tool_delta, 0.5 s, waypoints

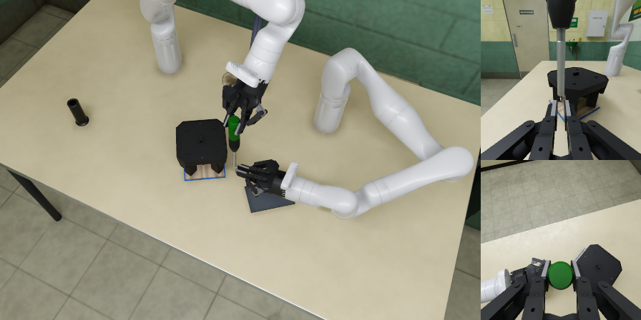R -10 866 640, -36 85 -39, -73 1 68, 31. L 18 1092 624, -89 14 43, 43 -1 90, 10. Camera 1987, 0 85 52, 100 -1 0

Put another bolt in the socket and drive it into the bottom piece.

R506524478504499495469 L487510462505477464500
